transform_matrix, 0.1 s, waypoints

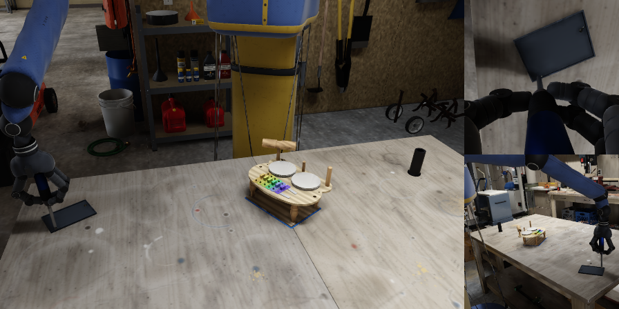R 922 -439 110, -5 4 -100, -51 86 6, 14, tips 0 -21 158, 15 15 160, -15 15 160. Base. Camera 1640 344 793, -83 -24 -50, -28 96 0
matrix: -0.859 -0.509 -0.050 0.922 -0.511 0.859 0.042 -0.439 0.022 0.062 -0.998 0.110; gripper: 0.014; thumb: 0.000 -0.021 0.158; index: 0.015 0.015 0.160; middle: -0.015 0.015 0.160
base: 0.000 0.000 0.000

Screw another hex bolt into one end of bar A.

matrix: -0.867 -0.497 -0.048 0.922 -0.498 0.866 0.041 -0.439 0.021 0.060 -0.998 0.106; gripper: 0.001; thumb: 0.000 -0.005 0.149; index: 0.015 0.002 0.152; middle: -0.015 0.000 0.151
